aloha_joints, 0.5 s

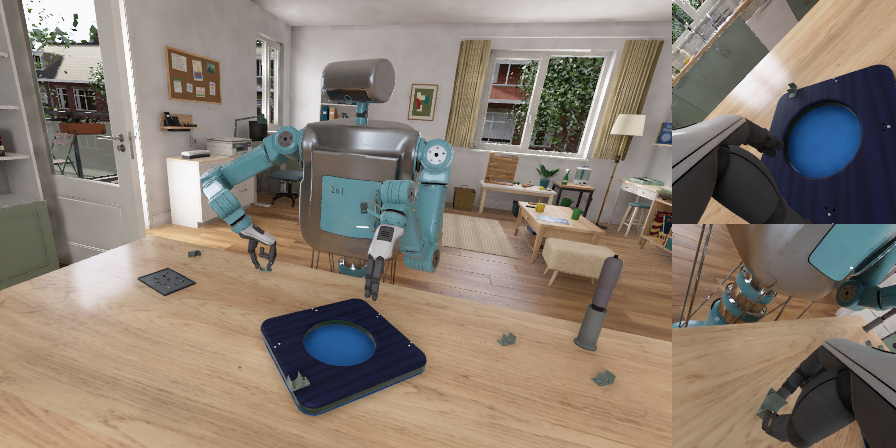R joints 27 60 -39 121 92 -78 -73, 304 -221 50, 0 0 -100, -43 90 0, 8, tips 15 31 124, 15 64 125, 7 45 63. L joints 20 3 -19 137 -5 -114 16, 416 151 131, -6 0 -100, -100 2 6, 96, tips 15 12 123, 21 -106 124, 4 -106 125. Torso joints 269. Base. Camera 1134 258 497, -91 -28 -30, -31 95 7
[0.355, 0.046, -0.331, 2.386, -0.080, -1.998, 0.276, 1.00, 0.015, 0.012, 0.123, 0.021, -0.106, 0.124, 0.004, -0.106, 0.125, 0.478, 1.046, -0.678, 2.120, 1.600, -1.364, -1.268, 0.09, 0.015, 0.031, 0.124, 0.015, 0.064, 0.125, 0.007, 0.045, 0.063, 0.269, 0.000, 0.000, 0.000]

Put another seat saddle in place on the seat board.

[0.342, 0.359, -0.042, 2.306, 0.349, -1.820, 0.247, 1.00, 0.015, 0.012, 0.123, 0.021, -0.106, 0.124, 0.004, -0.106, 0.125, 0.582, 0.883, -0.694, 2.176, 1.392, -1.299, -0.729, 0.00, 0.016, 0.038, 0.122, 0.016, 0.057, 0.123, 0.007, 0.045, 0.063, 0.269, 0.000, 0.000, 0.000]
